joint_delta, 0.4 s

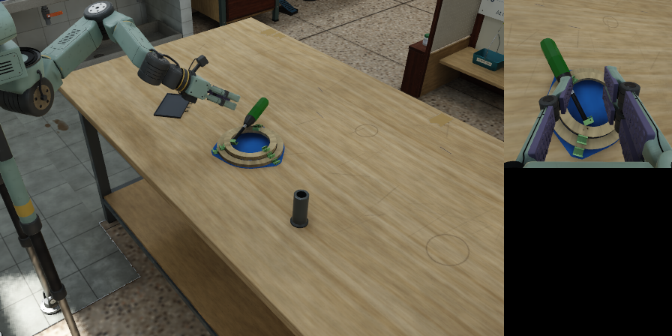R joints -32 102 84 131 134 81 -101, 709 -272 169, 79 -27 -55, -20 -96 20, 38. Torso joints 579. Base. Camera -43 -1311 927, 49 61 -62, 78 -63 0

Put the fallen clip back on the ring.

R501498493481475489520500 B500500500
